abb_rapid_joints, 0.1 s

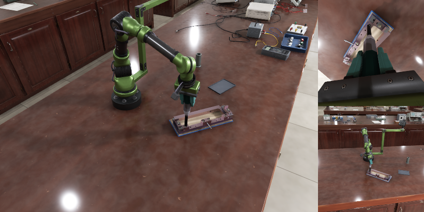R joints 44 23 39 96 -23 83 -128, 401 -43 946, -3 26 -96, -99 -12 0, 34. Camera 727 -774 1572, -42 65 -63, 85 53 -2
MoveAbsJ [44.3,22.7,39.0,95.9,-23.0,82.8,-128.3], vmax, fine, tool0;
g_MoveTo 33.8;

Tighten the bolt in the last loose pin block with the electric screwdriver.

MoveAbsJ [44.4,23.2,38.9,96.9,-22.5,81.2,-127.9], vmax, fine, tool0;
g_MoveTo 0.5;
